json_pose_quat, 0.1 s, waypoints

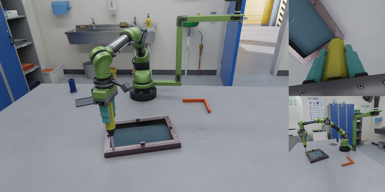R 541 -41 185, 1 0 -100, 99 -14 1, 34. Camera 1145 189 581, -88 -14 -45, -14 99 -4
{"arm": {"position": [0.541, -0.041, 0.185], "rotation": [0.003, 0.754, 0.657, 0.003], "gripper": 0.034}}

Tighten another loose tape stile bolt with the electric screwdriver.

{"arm": {"position": [0.540, -0.041, 0.182], "rotation": [0.004, 0.755, 0.655, 0.003], "gripper": 0.001}}
